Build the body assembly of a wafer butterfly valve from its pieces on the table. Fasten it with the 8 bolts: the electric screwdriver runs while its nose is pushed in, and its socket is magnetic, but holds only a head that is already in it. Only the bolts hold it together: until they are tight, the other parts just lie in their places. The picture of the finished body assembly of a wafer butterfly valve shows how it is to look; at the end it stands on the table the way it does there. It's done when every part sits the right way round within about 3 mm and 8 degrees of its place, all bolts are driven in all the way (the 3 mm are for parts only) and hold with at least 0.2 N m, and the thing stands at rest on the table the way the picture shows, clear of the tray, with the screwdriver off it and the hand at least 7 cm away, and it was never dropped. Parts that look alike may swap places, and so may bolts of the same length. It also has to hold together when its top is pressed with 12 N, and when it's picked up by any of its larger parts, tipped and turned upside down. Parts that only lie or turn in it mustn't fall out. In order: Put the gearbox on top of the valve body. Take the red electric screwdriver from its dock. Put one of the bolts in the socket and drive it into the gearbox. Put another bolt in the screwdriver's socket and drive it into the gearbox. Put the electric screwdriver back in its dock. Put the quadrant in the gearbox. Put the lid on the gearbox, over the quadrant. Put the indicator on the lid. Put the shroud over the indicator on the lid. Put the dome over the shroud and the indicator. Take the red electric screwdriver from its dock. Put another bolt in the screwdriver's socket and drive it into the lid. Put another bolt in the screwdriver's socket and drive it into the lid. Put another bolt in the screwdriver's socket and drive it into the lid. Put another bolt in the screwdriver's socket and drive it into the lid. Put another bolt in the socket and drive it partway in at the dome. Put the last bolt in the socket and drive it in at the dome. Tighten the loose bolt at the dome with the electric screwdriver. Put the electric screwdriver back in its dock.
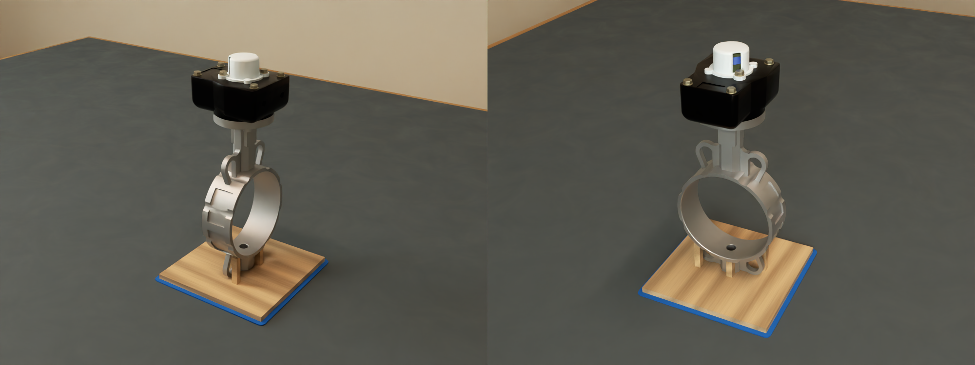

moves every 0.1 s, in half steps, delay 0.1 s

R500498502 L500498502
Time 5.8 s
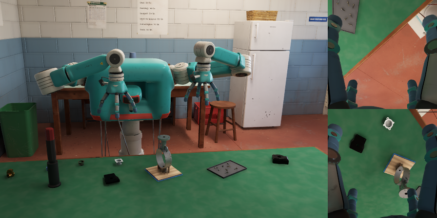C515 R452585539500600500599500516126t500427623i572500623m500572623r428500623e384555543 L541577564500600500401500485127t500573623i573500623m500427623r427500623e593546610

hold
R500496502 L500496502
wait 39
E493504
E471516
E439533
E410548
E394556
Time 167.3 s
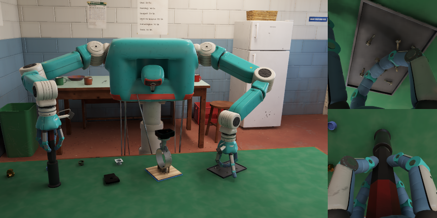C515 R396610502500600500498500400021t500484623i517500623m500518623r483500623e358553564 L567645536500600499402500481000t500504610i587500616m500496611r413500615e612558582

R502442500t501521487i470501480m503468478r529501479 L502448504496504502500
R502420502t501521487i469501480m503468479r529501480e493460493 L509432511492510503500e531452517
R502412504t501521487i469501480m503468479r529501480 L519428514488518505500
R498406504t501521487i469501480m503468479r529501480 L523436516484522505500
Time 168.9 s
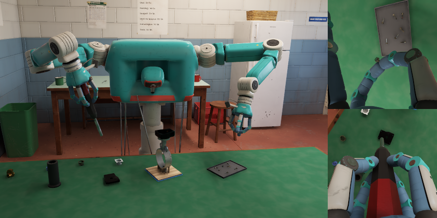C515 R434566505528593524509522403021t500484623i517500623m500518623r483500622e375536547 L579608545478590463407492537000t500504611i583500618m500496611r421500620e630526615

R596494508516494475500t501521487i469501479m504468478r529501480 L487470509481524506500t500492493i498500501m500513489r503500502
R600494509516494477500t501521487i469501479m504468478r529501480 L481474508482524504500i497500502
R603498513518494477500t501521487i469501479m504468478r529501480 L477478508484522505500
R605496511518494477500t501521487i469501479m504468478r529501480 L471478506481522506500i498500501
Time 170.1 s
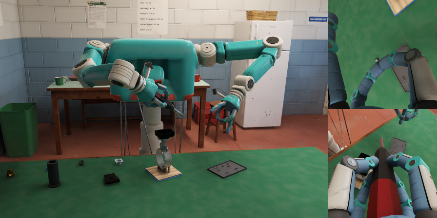C515 R499566511559553560540545420021t500484623i517500623m500518623r483500622e425546538 L558597546445568452438506579000t500504611i576500621m500496611r425500622e631524617

Rt501521488i469501479m504468479r529501481 L448486500482522504500
R500494502500500500500t501521488i469501479m504468479r529501481 L448490496484520505500e495520467
Rt501521488i469501479m504468479r529501481e498496498 L447492491488518505500
Rt501521487i469501478m504468478r529501480 L451494482492510503500
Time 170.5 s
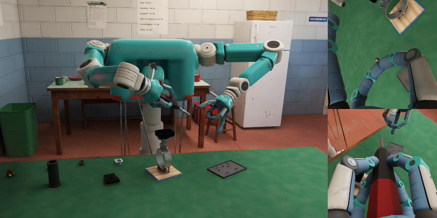C515 R503566512561551561541545421021t500484623i517500623m500518623r483500622e428546539 L547595545434559453451514586000t500504611i576500622m500496611r425500622e630529612

R498494502t501521487i469501478m504468478r529501480 L462496479
Rt501521487i469501478m504468478r529501480 L481498488500500500500
Rt501521488i469501479m504468479r529501481
Rt501521488i469501479m504468479r529501481 L500496500
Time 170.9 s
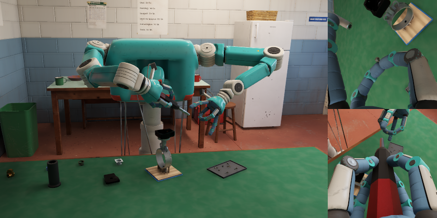C515 R502566512561551561541545421021t500484623i517500623m500518623r483500622e428545539 L539595541431557454455517588000t500504611i576500622m500496611r425500622e629536606

Rt501521488i469501479m504468479r529501481
Rt501521487i469501478m504468478r529501480
Rt501521487i469501478m504468478r529501480
Rt501521487i469501478m504468478r529501480
Rt501521488i469501479m504468479r529501481
Rt501521488i469501479m504468479r529501481
Rt501521487i469501478m504468478r529501480
Rt501521487i469501478m504468478r529501480
Rt501521487i469501478m504468478r529501480
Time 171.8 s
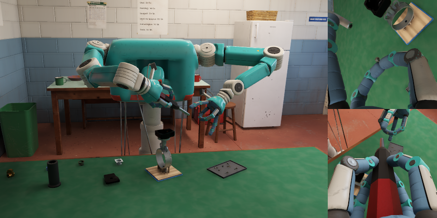C515 R502566512561551561541545421021t500484623i517500623m500518623r483500622e428545539 L539595541432557454455517588000t500504611i576500622m500496611r425500622e629535605

Rt501521488i469501479m504468479r528501481
Rt501521488i469501479m504468479r528501481
Rt501521487i469501478m504468478r528501481
Rt501521487i469501478m504468478r528501481
Rt501521487i469501478m504468478r528501481
Rt501521487i469501478m504468478r528501481
Rt501521487i469501478m504468478r528501481
Rt501521488i469501479m504468479r528501481
Rt501521487i469501478m504468478r528501481
Rt501521487i468501478m504468478r528501481
Rt501521487i468501478m504468478r528501481
Rt501521487i468501478m504468478r528501481
Rt501521487i468501478m504468478r528501481
Rt501521487i468501478m504468478r528501481
Rt501521487i468501478m504468478r528501481
Rt501521487i468501478m504468478r528501481
Rt501521487i468501478m504468478r528501481
Rt501521487i468501478m504468478r528501481
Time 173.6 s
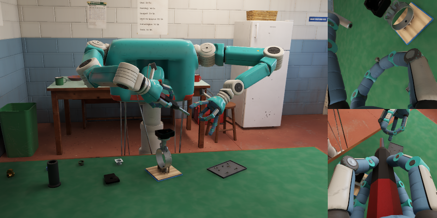C515 R502566512561551561541545421021t500484623i517500623m500518623r483500622e428545539 L539595541432557454455517588000t500504611i576500622m500496611r425500622e629535605

Rt501521487i468501478m504468478r528501481
Rt501521487i468501478m504468478r528501481
Rt501521487i468501478m504468478r528501481
Rt501521487i468501478m504468478r528501481
Rt501521487i468501478m504468478r528502481
Rt501521487i468501478m504468478r528502481
Rt501521487i468501478m504468478r528502481
Rt501521487i468501478m504468478r528502481
Rt501521487i468501478m504468478r528502481
Rt501521487i468501478m504468478r528502481
Rt501521487i468501478m504468478r528502481
Rt501521487i468502478m504468478r528502481
Rt501521487i468502478m504468478r528502481
Rt501521487i468502478m504468478r528502481
Rt501521488i468502478m504468479r528502482
Rt501521488i468502478m504468479r528502482
Rt501521488i468502478m504468479r528502482
Rt501521487i468502478m504468478r528502481
Rt501521487i468502478m504468478r528502481
Rt501521487i468502478m504468478r528502481
R506492504500502502500t501521487i468502477m504468478r528502481
R517488510501506512500t501521488i468502478m504468479r528502482
R531482515500512520500t501521488i468502478m504468479r528502482
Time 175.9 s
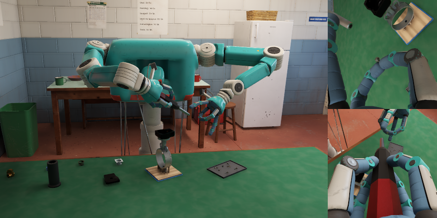C515 R503566512561552560540546421021t500484623i517500623m500518623r483500622e428545538 L539595541432557454455517588000t500504611i576500622m500496611r425500622e629535605

R540478522500514526500t501521488i468502478m504468479r528502482
R542478524500516528500t501521487i468502477m504468478r528502481
R544480524500516528500t501521487i468502478m504468478r528502481
R540484526498514522500t501521487i468502478m504468478r528502481
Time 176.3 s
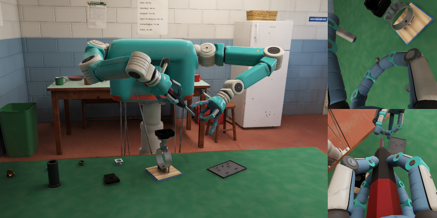C515 R510563515556562555524552418021t500484623i517500623m500518623r483500622e431541538 L539595541432557454455517588000t500504611i576500622m500496611r425500622e629535605

R526494526497510514500t501521487i468502478m504468478r528502481
R510500523498508504500t501521487i468502478m504468478r528502481
R501500512t501521487i468502478m504468478r528502481
Rt501521487i468502478m504468478r528502481
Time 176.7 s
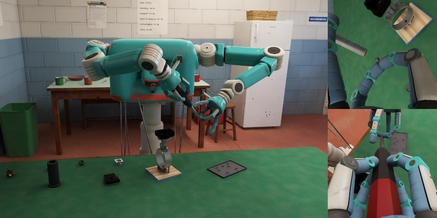C515 R516563521553569549511552415021t500484623i517500623m500518623r483500622e432540539 L539595541432557454455517588000t500504611i576500622m500496611r425500622e629535605

Rt501521488i468502478m504468479r528502482
Rt501521488i468502478m504468479r528502482
Rt501521488i468502478m504468479r528502482
Rt501521488i468502478m504468478r528502482
Rt501521488i468502478m504468478r528502482
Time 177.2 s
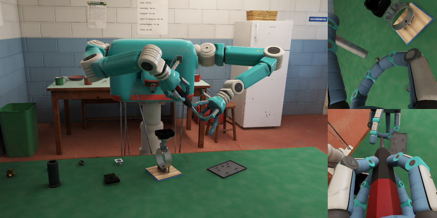C515 R516563521554569549511552415021t500484623i517500623m500518623r483500622e432540539 L539595541432557454455517588000t500504611i576500622m500496611r425500622e629535605

Rt501521487i468502478m504468478r528502482
Rt501521488i468502478m504468479r528502482
Rt501521488i468502478m504468479r528502482
Rt501521488i468502478m504468479r528502482
Rt501521487i468502478m504468478r528502482
Rt501521487i468502478m504468478r528502482
Rt501521487i468502478m504468478r528502482
Rt501521488i468502478m504468479r528502482
Rt501521488i468502478m504468479r528502482
Rt501521488i468502478m504468479r528502482
Rt501521487i468502478m504468478r528502482
Rt501521487i468502478m504468478r528502482
Rt501521487i468502478m504468478r528502482
Rt501521488i468502478m504468479r528502482
Rt501521488i468502478m504468479r528502482
Rt501521488i468502478m504468479r528502482
Rt501521487i468502478m504468478r528502482
Rt501521487i468502478m504468478r528502482
Rt501521487i468502478m505468478r528502482
Rt501521487i468502478m505468478r528502482
Rt501521488i468502478m505468479r528502482
Rt501521488i468502478m505468479r527502482
Rt501521488i468502478m505468479r527502482
Rt501521487i468502478m505468478r527502482
Rt501521487i468502478m505468478r527502482 L498494500
Rt501521487i468502478m505468478r527502482 L496492498
Rt501521487i468502477m505468478r527502482 L496490496
Rt501521488i468502478m505468479r527502482 L494490496
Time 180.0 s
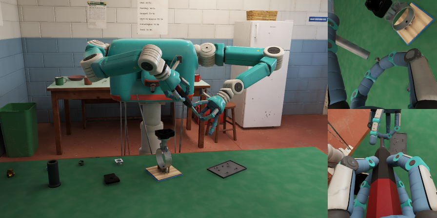C515 R516563521554568549511552415021t500484623i517500623m500518623r483500622e432540539 L538594541431557454455517588000t500504611i576500622m500496611r425500622e628535605

Rt501521488i468502478m505468479r527502482 L494490497
Rt501521488i468502478m505468479r527502482 L496492500
Rt501521487i468502477m505468478r527502482 L498494500
Rt501521487i468502478m505468478r527502482 L498494502
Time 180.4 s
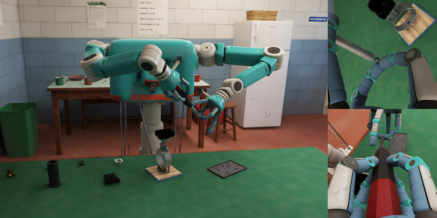C515 R516563521554568549511552415021t500484623i517500623m500518623r483500622e432540539 L537593540432557454455517588000t500504611i576500622m500496611r425500622e628535604

Rt501521487i468502478m505468478r527502482 L498494502
Rt501521487i468502478m505468478r527502482 L498494502
Rt501521487i468502477m505468478r527502482
Rt501521487i468502478m505468479r527502482 L500494500
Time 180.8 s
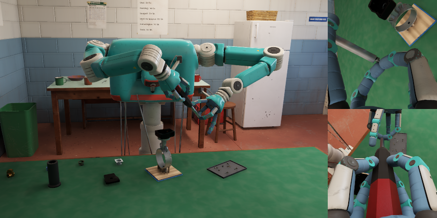C515 R516563521554568549511552415021t500484623i517500623m500518623r483500622e432540539 L537592540432557454455517588000t500504611i576500622m500496611r425500622e628535604

Rt501521487i468502478m505468479r527502482 L500494500
Rt501521487i468502478m505468478r527502482 L500494500t500494495m500510492r499500500
Rt501521487i468502477m505468478r527502482 Lt500497497i503500499m500506496r496500498
Rt501521488i468502478m505468479r527502483 Li507500497r493500497
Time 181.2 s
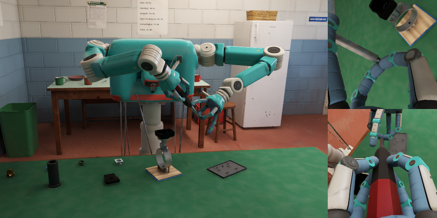C515 R516563521554568549511552415021t500484623i517500623m500518623r483500622e432540539 L537592539432557454455517588000t500504611i576500622m500496611r424500622e628535603

Rt501521487i468502478m505468479r527502482 Li509500496r492500496
Rt501521487i468502478m505468478r527502482 Li508500496r492500496
Rt501521487i468502477m505468478r527502482 Li505500497r494500497
Rt501521488i468502478m505468479r527502483 Li503500497r496500497
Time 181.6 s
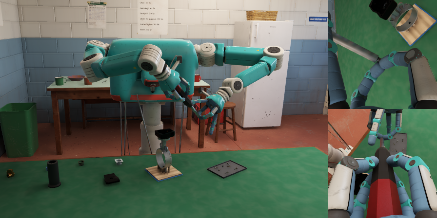C515 R516563521554568549511552415021t500484623i517500623m500518623r483500622e432540539 L537592539432557454455517588000t500504611i585500617m500496611r416500618e628535603

Rt501521487i468502478m505468479r527502482 Li503500497
Rt501521488i468502478m505468479r527502483 Li502500499r496500497
Rt501521487i468502477m505468478r527502482
Rt501521487i468502477m505468478r527502482
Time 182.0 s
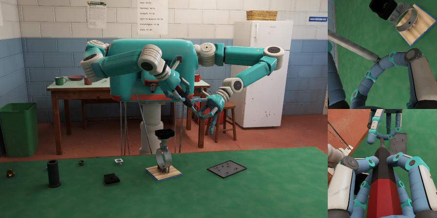C515 R516563521554568549511552415021t500484623i517500623m500518623r483500622e432540539 L537592539432557454455517588000t500504611i588500615m500496611r414500617e628535603

Rt501521487i468502478m505468478r527502482 Li501500499
Rt501521487i468502478m505468478r527502482 Li503500498
Rt501521488i468502478m505468479r527502483
Rt501521488i468502478m505468479r527502483
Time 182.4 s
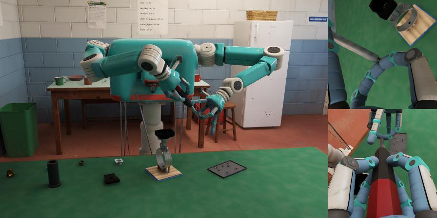C515 R516563521554568549511552415021t500484623i517500623m500518623r483500622e432540539 L537592539432557454455517588000t500504611i588500615m500496611r409500613e628535603

Rt501521488i468502478m505468479r527502483
Rt501521487i468502477m505468478r527502482
Rt501521487i468502477m505468478r527502482
Rt501521487i468502478m505468478r527502482
Rt501521487i468502478m505468478r527502482
Rt501521488i468502478m505468479r527502483
Rt501521488i468502478m505468479r527502483
Rt501521488i468502478m505468479r527502483
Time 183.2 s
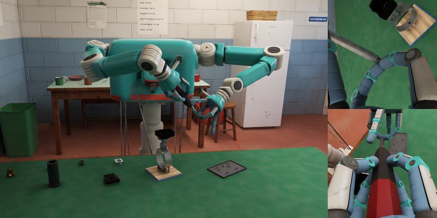C515 R516563521554568549511552415021t500484623i517500623m500518623r483500622e432540539 L537592539432557454455517588000t500504611i590500614m500496611r409500613e628535603

Rt501521487i468502477m505468478r527502482
Rt501521487i468502477m505468478r527502482
Rt501521487i468502478m505468478r527502482
Rt501521487i468502478m505468478r527502482
Rt501521488i468502478m505468479r527502483
Rt501521488i468502478m505468479r527502483
Rt501521488i468502478m505468479r527502483
Rt501521488i468502478m505468479r527502483
Rt501521487i468502477m505468478r527502482
Rt501521487i468502477m505468478r527502482
Rt501521487i468502478m505468478r527502482
Rt501521487i468502478m505468478r527502482
Rt501521488i468502478m505468479r527502483
Rt501521488i468502478m505468479r527502483 L500494502500500498500
Rt501521488i468502478m505468479r527502483 L500494502506498495500
Rt501521488i468502478m505468479r527502483 L500494502513496493500
Rt501521487i468502478m505468478r527502482 L500494504515496491500
Rt501521487i468502478m505468478r527502482 L500494504515496491500
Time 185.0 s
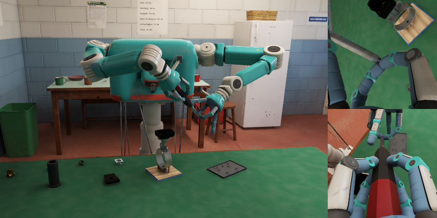C515 R516563521554568549511552415021t500484623i517500623m500518623r483500622e432540539 L537592539434561456454514588000t500504611i590500614m500496611r409500613e628534602

Rt501521487i468502478m505468478r527503482 L500494502515496491500
Rt501521487i468502478m505468478r527503482 L500494502515496491500
Rt501521488i468502478m505468479r527503483
Rt501521487i468502478m505468478r527503482 L498496502502498496500
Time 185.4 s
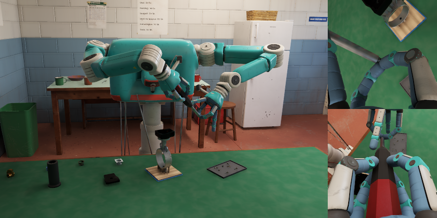C515 R516563521554568549511552415021t500484623i517500623m500518623r483500622e432540539 L537592540440570461452507588000t500504611i590500614m500496611r409500613e626532599

Rt501521487i468502478m505468478r527503482
Rt501521487i468502478m505468478r527503482 L498496500500500500500
Rt501521488i468502478m505468479r527503483
Rt501521488i468502478m505468479r527503483 L500496502
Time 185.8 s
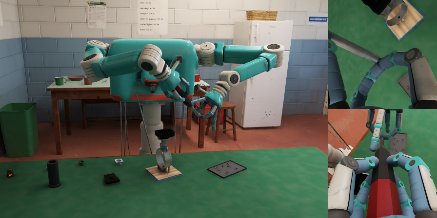C515 R516563521554568549511552415021t500484623i517500623m500518623r483500622e432540539 L537592539441571462452507587000t500504611i590500614m500496611r409500613e626532598

Rt501521488i468502478m505468479r527503483
Rt501521488i468502478m505468479r527503483
Rt501521487i468502478m505468478r527503483
Rt501521487i468502478m505468478r527503483
Rt501521488i468502478m505468479r527503483
Rt501521488i468502478m505468479r527503483
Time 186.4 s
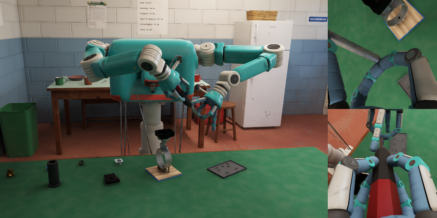C515 R516563521554568549511552415021t500484623i517500623m500518623r483500622e432540539 L537592539441571462452507587000t500504611i590500614m500496611r409500613e626532598

Rt501521488i468502478m505468479r527503483
Rt501521487i468503478m505468478r527503483
Rt501521487i468503478m505468478r527503483
Rt501521488i468503478m505468479r527503483
Rt501521488i468503478m505468479r527503483
Rt501521488i468503478m505468479r527503483
Rt501521487i468503478m505468478r527503483
Rt501521487i468503478m505468478r527503483
Rt501521487i468503478m505468478r527503483
Rt501521488i468503478m505468479r527503483
Rt501521488i468503478m505468479r527503483
Rt501521488i468503478m505468479r527503483
Rt501521488i468503478m505468479r527503483
Rt501521487i468503478m505468478r527503483
Rt501521487i468503478m505468478r527503483
Rt501521487i468503478m505468478r527503483
Rt501521488i468503478m505468479r527503483
Rt501521488i468503478m505468479r527503483
Rt501521488i468503478m505468479r527503483
Rt501521487i468503478m505468478r527503483
Rt501521487i468503478m505468478r527503483
Rt501521487i468503478m505468478r527503483
Rt501521488i468503478m505468479r527503483
Rt501520488i468503478m505468479r527503483
Rt501520488i468503478m505468479r527503483
Rt501521487i468503478m505468478r527503483
Rt501521487i468503478m505468478r527503483
Rt501521487i468503478m505468478r527503483
Rt501520488i468503478m505468479r527503483
Rt501520488i468503478m505468479r527503483
Rt501520488i468503478m505468479r527503483
Rt501521487i468503478m505468478r527503483
Rt501521487i468503478m505468478r527503483 L498494502
Rt501520488i468503478m505468479r527503483 L498494504
Rt501520488i468503478m505468479r527503483 L498494504
Rt501520488i468503478m505468479r527503483 L500494504
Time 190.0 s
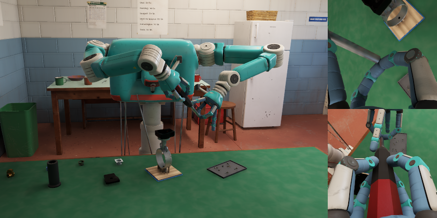C515 R516563521554568549511552415021t500484623i517500623m500518623r483500622e432540539 L537591540441571462452507587000t500504611i590500614m500496611r409500613e626532598

Rt501520487i468503478m505468478r527503483
Rt501520487i468503478m505468478r527503483
Rt501520488i468503478m505468479r527503483 L498496504
Rt501520488i469503478m505468479r527503483 L498494504
Rt501520488i469503478m505468478r527503483
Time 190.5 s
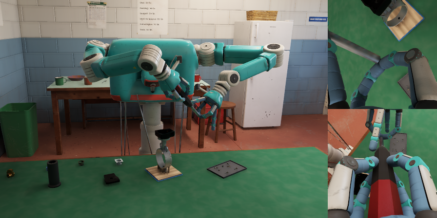C515 R516563520554568549511552415021t500484622i517500623m500518623r483500622e432540539 L537591540441571462452507587000t500504611i590500614m500496611r409500613e626531598

Rt501520488i468503478m505468478r527503483
Rt501520488i468503478m505468478r527503483
Rt501520488i468503478m505468478r527503483 L498498502
Rt501520488i469503478m505468478r527503483
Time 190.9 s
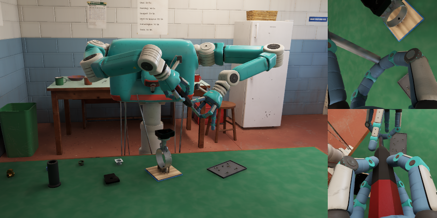C515 R516563521554568549511552415021t500484622i517500623m500518623r483500622e432540539 L537591540441571462452507587000t500504611i590500614m500496611r409500613e626532598

Rt501520488i468503478m505468478r527503483 L500496502
Rt501520488i468503478m505468478r527503483
Rt501520488i468503478m505468478r527503483
Rt501520488i469503478m505468478r527503483
Rt501520488i469503478m505468478r527503483
Rt501520488i468503478m505468478r527503483
Rt501520488i468503478m505468478r527503483
Rt501520488i468503478m505468478r527503483
Rt501520488i468503478m505468478r527503483
Rt501520488i468503478m505468478r527503483
Rt501520488i468503478m505468478r527503483
Rt501520488i468503478m505468478r527503483
Rt501520488i468503478m505468478r527503483
Rt501520488i468503478m505468478r527503483
Rt501520488i468503478m505468478r527503483
Rt501520488i468503478m505468478r527503483
Rt501520488i468503478m505468478r527503483
Rt501520488i468503478m505468478r527503483
Rt501520488i468503478m505468478r527503483
Rt501520488i468503478m505468478r527503483
Rt501520488i468503478m505468478r527503483
Rt501520488i468503478m505468478r527503483
Rt501520488i468503478m505468478r527503483
Rt501520488i468503478m505468478r527503483
Rt501520488i468503478m505468478r527503483
Rt501520488i468503478m505468478r527503483
Rt501520489i468503478m505468478r527503483
Rt501520489i468503478m505468478r527503483
Rt501520489i468503478m505468478r527503483
Rt501520489i468503478m505467478r527503483
Rt501520488i468503478m505467478r527503483
Rt501520488i468503478m505468478r527503483
Rt501520488i468503478m505468478r527503483
Rt501520488i468503478m505468478r527503483
Rt501520488i468503478m505468478r527504483
Rt501520488i468503478m505468478r527504483
Rt501520488i468503478m505468478r526504483
Rt501520488i468503478m505468478r526504483
Rt501520488i468503478m505468478r526504483
Rt501520488i468503478m505468478r527504483
Rt501520488i468503478m505468478r527504483
Rt501520488i468503478m505468478r527504483 L498494502
Rt501520488i468503478m505468478r527504483 L498494504502498502500
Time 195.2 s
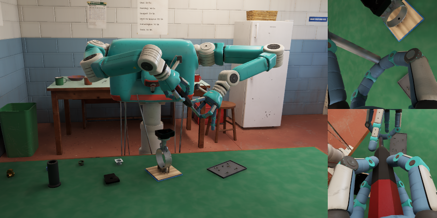C515 R516563521554568549511552416021t500484623i517500623m500518623r483500622e432540539 L537591540441571462452507587000t500504611i590500614m500496611r409500613e626532598

Rt501520488i468503478m505468478r527504483 L498494504504496502500
Rt501520488i468503478m505468478r527504483 L498494504506494503500
Rt501520489i468503478m505468478r527504483 L498494504506494503500
Rt501520489i468503478m505468478r527504483 L500494504504496502500
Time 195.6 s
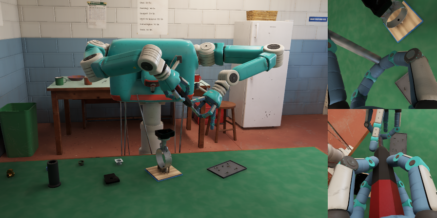C515 R516563520554568549511552416021t500484623i517500623m500518623r483500622e432540539 L536590540441571462448503586000t500504611i590500614m500496611r409500613e626532598

R500496502504506504500t501520489i468503478m505468478r527504483 L500496502502498500500
R500496502509512511500t501520489i468503478m505468478r527504483 L500496502
R500496502511518513500t501520488i468503478m505468478r527504483
R500496502513518513500t501520488i469503478m505468478r527504483
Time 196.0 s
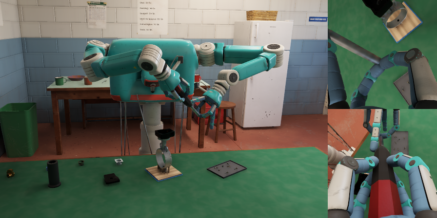C515 R516563520553569549501557418021t500484623i517500623m500518623r483500622e432540539 L536590540441571462448502585000t500504611i590500614m500496611r409500613e626532598

R500496500513518513500t501520488i469503478m505468478r527504483e500488500
R500494500513518513500t501520488i468503478m505468478r527504483
Rt501520489i468503478m505468478r527504483
R500496502498500500500t501520489i468503478m505468478r527504483
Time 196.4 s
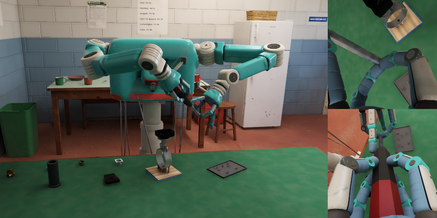C515 R516563520553569549487564424021t500484623i517500623m500518623r483500622e432538539 L536590540441571462448502585000t500504611i590500614m500496611r409500613e626531598

R500494500494496497500t501520489i469503478m505468478r527504483
R500494502t501520489i469503478m505468478r527504483
Rt501520489i468503478m505467478r526504483
Rt501520489i468503478m505468478r526504483
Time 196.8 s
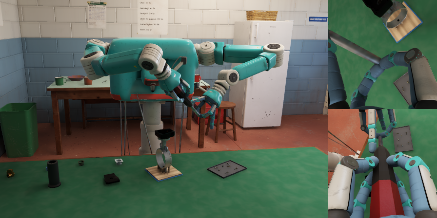C515 R517563520553570548489562422021t500484623i517500623m500518623r483500622e432538539 L536590540441571462448502585000t500504611i590500614m500496611r409500613e626531598

Rt501520488i468503478m505468478r526504483
Rt501520488i468503478m505467477r527504483
Rt501520488i468503478m505467477r527504483
Rt501519488i468504478m505467477r527504483
Rt501519489i469504478m505468478r526504483 Lt500497498
Rt501519489i469504478m505468478r526504483
Rt501519489i468504478m505467477r526504483
Rt501519489i468504478m505467477r526504483 Lm500506495
Rt501519489i468504478m505467477r526504483
Rt501519489i468504478m505468478r526504483
Rt501519489i468504478m505468478r526504483
Rt501519489i468504478m505467477r526504483
Rt501519489i468504478m505467477r526504483
Rt501519489i468504478m505467477r526504483
Rt501519489i468504478m505468478r526504483
Rt501519489i468504478m505468478r526504483
Rt501519489i468504478m505467477r526504483
Rt501519489i468504478m505467477r526504483
Rt501519489i468504478m505467477r526504483
Rt501519489i468504478m505468477r526504483
Rt501519489i468504478m505468477r526504483
Rt501519489i468504478m505467477r526504483
Rt501519489i468504478m505467477r526504483
Rt501519489i468504478m505467477r526504483
Rt501519489i468504478m505468477r526504483
Rt501519489i468504478m505468477r526504483
Rt501519489i468504478m505467477r526504483
Rt501519489i468504478m505467477r526504483
Rt501519489i468504478m505467477r526504483
Rt501519489i468504478m505467477r526504483
Rt501519489i468504478m505467477r526504483
Rt501519489i468504478m505467477r526504483
Rt501519489i468504478m505467477r526504483
Rt501519489i468504478m505467477r526504483
Rt501519489i468504478m505467477r526504483
Rt501519489i468504478m505467477r526504483 L500496500
Rt501519489i468504478m505467477r526504483
Rt501519489i469504478m505468477r526504483 Lm500507495
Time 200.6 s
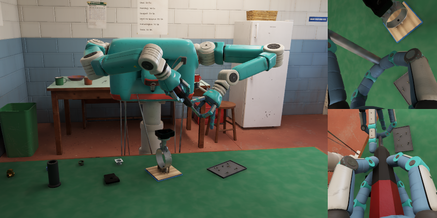C515 R517563520553570548489562422021t500484623i517500623m500518623r483500622e432538538 L536590540441571462448502585000t500504611i590500614m500496611r409500613e626531598

Rt501519489i469504478m505468477r526504483 L498496502t500498499m500504497
Rt501519489i468504478m505467477r526504483 Lt500499500m500501499
Rt501519489i468504477m505467477r526504483 Lt500501500m500499500
Rt501519490i468504478m505468478r526504484 Lt500503500m500497500
Rt501519489i469504478m505468478r526504483 Lt500505500m500496500
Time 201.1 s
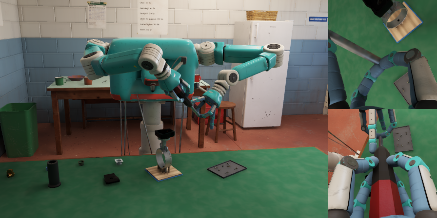C515 R516563520553570548489562422021t500484623i517500623m500518623r483500622e432538538 L536591540441571462448502585000t500504611i590500614m500495612r409500613e626531598

Rt501519489i469504478m505468477r526504483 Lt500506500m500494500
Rt501519489i468504478m505467477r526504483 Li503500497m500494500r497500498
Rt501519489i469504478m505467477r526504483 Li504500496m500495499r496500496
Rt501519489i469504479m505468478r526504483 Li503500497m500496499
